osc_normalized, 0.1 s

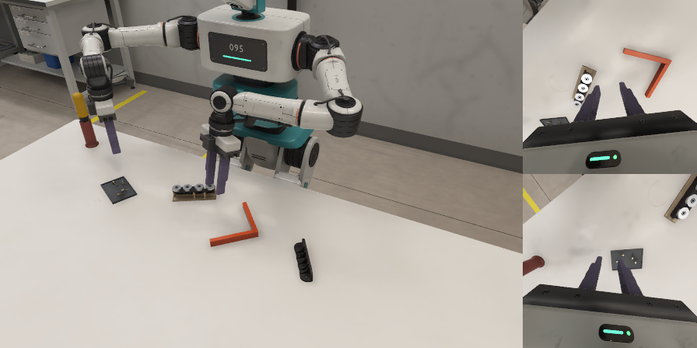R 448 -278 122, 0 0 -100, 63 78 0, 38. L 436 84 86, 18 -9 -98, 41 91 -1, 46. Base. Camera 1188 650 799, -71 -39 -59, -47 88 -2

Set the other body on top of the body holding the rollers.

[0.000, 0.000, 0.000, 0.000, 0.000, 0.000, 0.41, 0.036, 0.133, -0.004, -0.009, 0.023, 0.108, 0.28, 0.000, 0.000, 0.000]
